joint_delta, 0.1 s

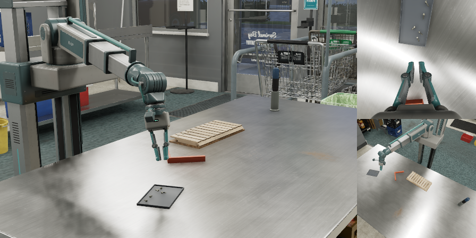R joints 19 80 120 120 -4 -63 -136, 764 -257 83, 27 -16 -95, -86 -49 -16, 11. Torso joints 690. Base. Camera 1687 -1411 578, -58 78 -25, 81 59 -1

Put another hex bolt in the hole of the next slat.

R542512540540529406489500
